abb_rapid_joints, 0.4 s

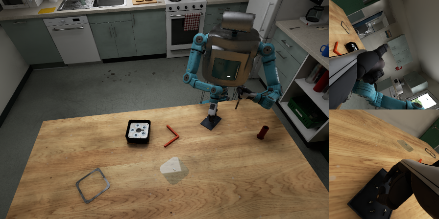R joints 46 7 -55 94 4 -87 72, 536 0 788, 2 19 -98, 97 -23 -2, 5, tips 18 32 106, 18 62 108, 6 43 74. L joints 41 29 -20 96 133 -68 36, 452 89 1097, -62 -71 33, -73 68 6, 0, tips 66 -95 79, 21 -31 69, 5 -32 60. Torso joints 251. Base. Camera 1481 -19 1902, -62 -24 -75, -33 94 -3
T_ROB_R: MoveAbsJ [45.9,6.8,-54.5,93.8,3.6,-86.8,72.1], vmax, fine, tool0;
T_ROB_R: g_MoveTo 5.3;
T_ROB_R: Set_thumb [17.5,32.2,106.4];
T_ROB_R: Set_index [18.3,61.9,107.8];
T_ROB_R: Set_middle [6.0,43.1,73.8];
T_ROB_L: MoveAbsJ [40.6,28.9,-19.8,96.0,132.9,-67.7,36.3], vmax, fine, tool0;
T_ROB_L: g_MoveTo 0.0;
T_ROB_L: Set_thumb [66.1,-95.0,79.0];
T_ROB_L: Set_index [21.1,-31.1,69.3];
T_ROB_L: Set_middle [4.6,-31.6,59.8];
Set_torso [250.9];
Set_base [0.0,0.0,0.0];

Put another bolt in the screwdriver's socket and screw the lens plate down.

T_ROB_R: MoveAbsJ [45.2,5.7,-55.3,89.9,2.2,-83.3,72.7], vmax, fine, tool0;
T_ROB_R: g_MoveTo 5.2;
T_ROB_R: Set_thumb [17.5,32.2,106.3];
T_ROB_R: Set_index [18.0,62.4,107.7];
T_ROB_R: Set_middle [5.9,43.3,73.4];
T_ROB_L: MoveAbsJ [40.7,29.0,-19.8,96.1,132.8,-67.7,36.4], vmax, fine, tool0;
T_ROB_L: Set_thumb [64.4,-95.7,79.5];
T_ROB_L: Set_index [21.6,-32.0,65.3];
T_ROB_L: Set_middle [5.2,-33.9,58.1];
